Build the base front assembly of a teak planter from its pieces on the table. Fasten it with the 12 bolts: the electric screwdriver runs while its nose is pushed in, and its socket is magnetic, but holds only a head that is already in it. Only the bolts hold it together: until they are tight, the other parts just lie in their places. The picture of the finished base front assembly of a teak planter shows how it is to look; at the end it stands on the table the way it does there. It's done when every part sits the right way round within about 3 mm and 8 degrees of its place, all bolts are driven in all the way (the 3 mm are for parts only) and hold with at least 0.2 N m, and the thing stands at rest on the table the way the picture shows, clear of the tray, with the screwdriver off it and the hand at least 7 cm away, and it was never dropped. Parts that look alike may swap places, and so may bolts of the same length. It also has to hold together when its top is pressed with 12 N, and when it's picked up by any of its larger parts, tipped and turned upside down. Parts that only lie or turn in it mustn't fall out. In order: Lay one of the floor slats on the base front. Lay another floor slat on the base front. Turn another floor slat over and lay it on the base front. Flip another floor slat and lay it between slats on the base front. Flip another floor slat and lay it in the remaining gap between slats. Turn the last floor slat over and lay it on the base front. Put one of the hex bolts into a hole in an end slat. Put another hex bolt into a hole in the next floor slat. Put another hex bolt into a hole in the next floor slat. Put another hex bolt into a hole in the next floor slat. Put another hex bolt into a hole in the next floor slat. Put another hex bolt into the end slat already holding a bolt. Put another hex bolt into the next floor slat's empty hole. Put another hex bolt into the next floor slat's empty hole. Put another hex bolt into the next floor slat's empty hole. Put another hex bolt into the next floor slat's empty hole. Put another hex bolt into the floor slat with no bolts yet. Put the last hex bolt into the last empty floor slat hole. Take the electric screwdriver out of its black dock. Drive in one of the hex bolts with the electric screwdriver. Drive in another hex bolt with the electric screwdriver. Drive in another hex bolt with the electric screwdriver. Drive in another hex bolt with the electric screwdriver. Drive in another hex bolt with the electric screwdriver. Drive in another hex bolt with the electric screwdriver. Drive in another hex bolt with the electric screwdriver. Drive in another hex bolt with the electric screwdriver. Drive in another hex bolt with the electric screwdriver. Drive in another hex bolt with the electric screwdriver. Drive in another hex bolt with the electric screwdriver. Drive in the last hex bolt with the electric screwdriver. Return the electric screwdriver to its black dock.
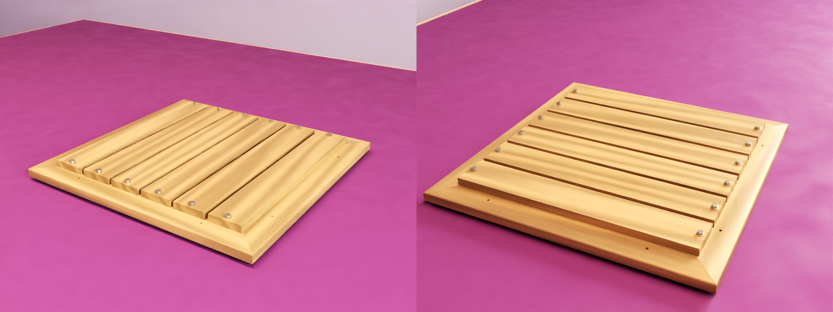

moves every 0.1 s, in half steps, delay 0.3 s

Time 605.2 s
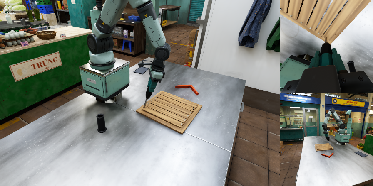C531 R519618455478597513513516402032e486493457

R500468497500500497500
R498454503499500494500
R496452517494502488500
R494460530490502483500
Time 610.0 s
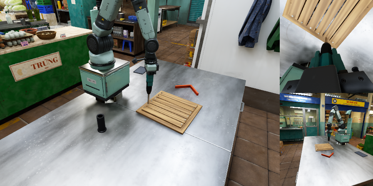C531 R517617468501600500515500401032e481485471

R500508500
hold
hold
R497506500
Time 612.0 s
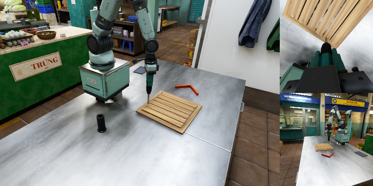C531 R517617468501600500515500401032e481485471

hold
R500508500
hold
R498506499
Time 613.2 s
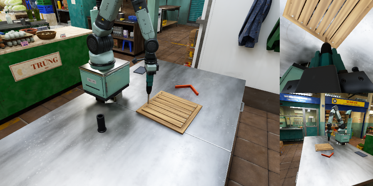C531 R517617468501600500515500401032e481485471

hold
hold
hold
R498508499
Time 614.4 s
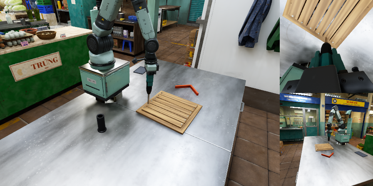C531 R517617468501600501515500401032e482485471

R498506499
hold
hold
hold
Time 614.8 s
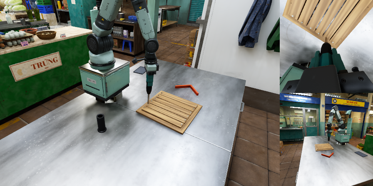C531 R517617468501600501515500401032e481485471

hold
Re518502520
Re516502519
hold
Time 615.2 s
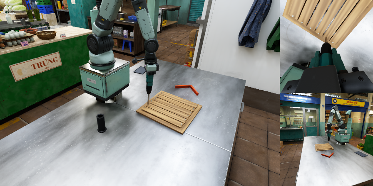C531 R517617468501600501515500401032e481485471

hold
hold
hold
R499508502
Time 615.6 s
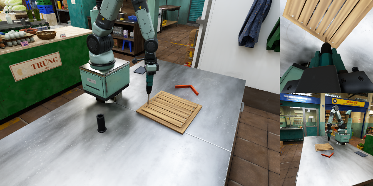C531 R517617468501600501515500401032e482484474

hold
hold
R498506499
hold
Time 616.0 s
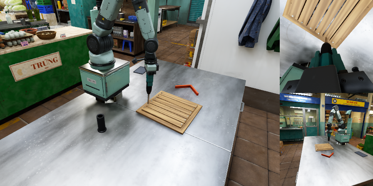C531 R517617468501600500515500401032e482484474

R498508499
hold
hold
hold
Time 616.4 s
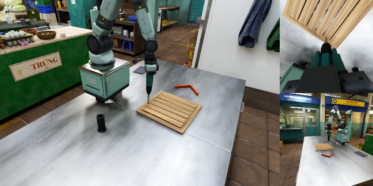C531 R517617468501600501515500401032e482484474

hold
R500506500
hold
hold
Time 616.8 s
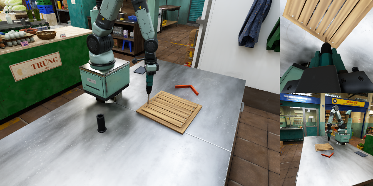C531 R517617468501600501515500401032e482484474

hold
hold
hold
hold
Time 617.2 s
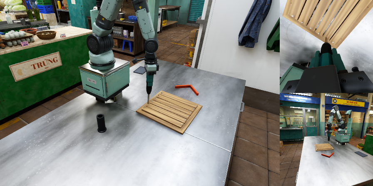C531 R517617468501600501515500401032e482484474

hold
R498502499
R498496499
R498496499
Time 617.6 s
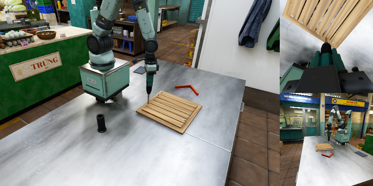C531 R517617468501600501515500401032e482484474

hold
hold
hold
hold
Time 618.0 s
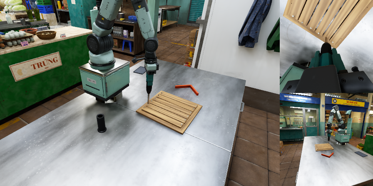C531 R517616468501600501515500401032e481484474

hold
R498502499
R498506499
hold
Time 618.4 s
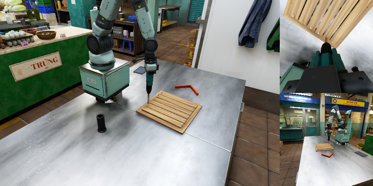C531 R517616468501600501515500401032e481484474

R498504499
R498506499
hold
hold
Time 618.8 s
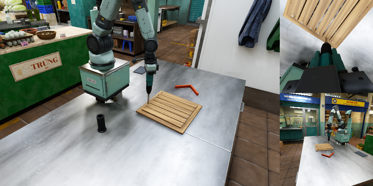C531 R517616468501600501515500401032e482484474

R498506499
hold
hold
R497506500
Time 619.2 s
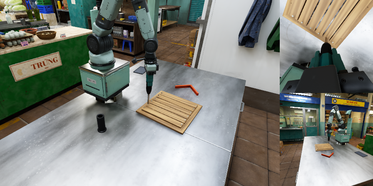C531 R517616468501600501515500401032e482484474

hold
R498506499
hold
hold
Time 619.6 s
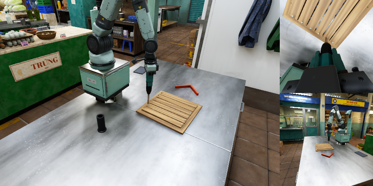C531 R517617468501600500515500401032e482484474

hold
hold
hold
hold
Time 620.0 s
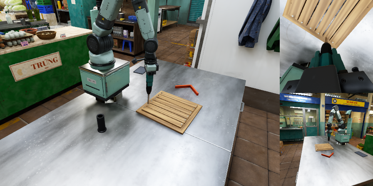C531 R517617468501600501515501401032e482484473

R497502500
R496496502
R496496502
hold
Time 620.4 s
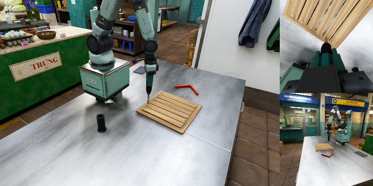C531 R517617468501600501515500401032e482484474

hold
hold
hold
hold
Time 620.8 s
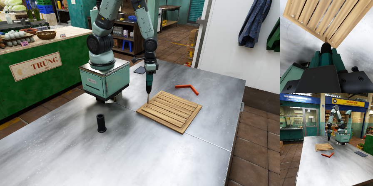C531 R517616468502600500515500401032e481484474

R500504500
hold
R499506502
hold
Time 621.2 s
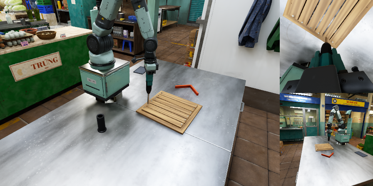C531 R517616468502600500515500401032e481484474

R497506500
hold
R497506500
R499506502
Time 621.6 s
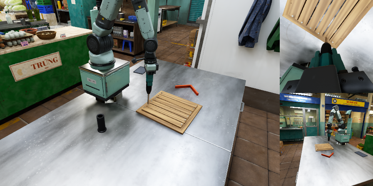C531 R517616468501600500515500401032e482484474

hold
R497508500
R497508500
hold
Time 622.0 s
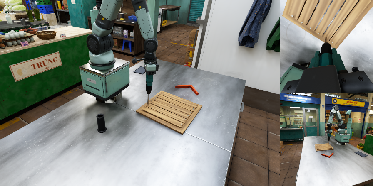C531 R517617468502600500515500401032e482484474

hold
hold
hold
hold
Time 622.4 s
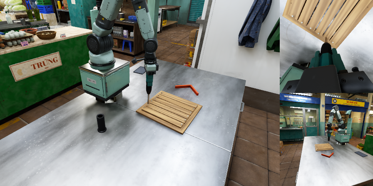C531 R517617468501600500515500401032e482484474

hold
hold
hold
hold
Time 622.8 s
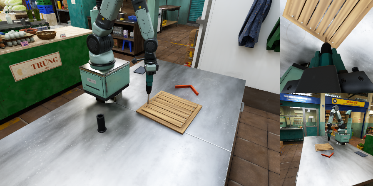C531 R517617468502600500515500401032e482484474

hold
hold
hold
R498506499500500503500
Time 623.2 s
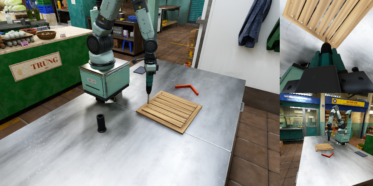C531 R517617468502600500515500401032e482484474

R507502497503500510500
R517496493506500519500
R530500489510500527500e545530475
R540506485513500534500
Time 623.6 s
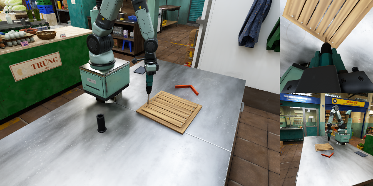C531 R517617468501600501515501401032e482484474

R540508485513500534500
R532510486511502530500
R519504491507500517500
R505494496
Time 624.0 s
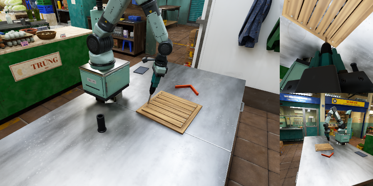C531 R525617465479597508514511402032e491490469

R497476500
R496458502498500499500
R488456504497500493500
R481468506495502487500
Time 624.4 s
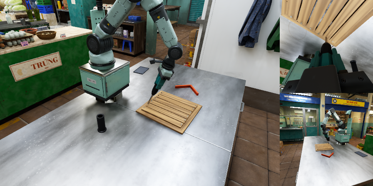C531 R529617463470595512512517402032e498497465

R475478511492502480500
R471484514490500476500
R470490515490500476500
R472494515491500479500
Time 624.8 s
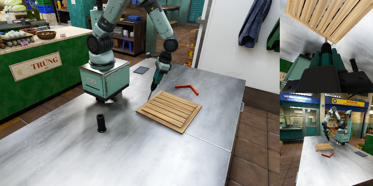C531 R525609464478597509513512402032e490490468

R477496511493500483500
R484496508494498488500
R492496504
R496496502
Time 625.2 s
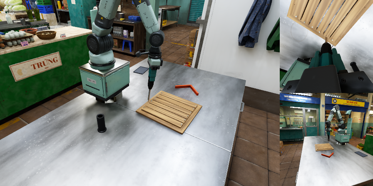C531 R519608468496600502514503401032e478482476

R500498500501500498500
hold
hold
hold
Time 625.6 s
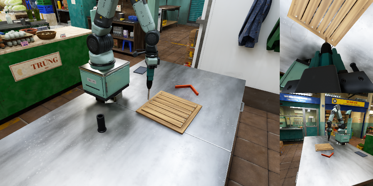C531 R518608468499600500515500401032e475480478

hold
hold
hold
hold
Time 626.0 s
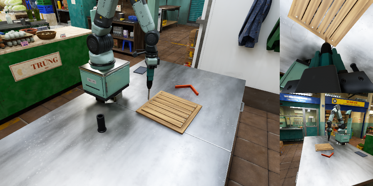C531 R518608468500600500515500401032e475480478

hold
hold
hold
hold
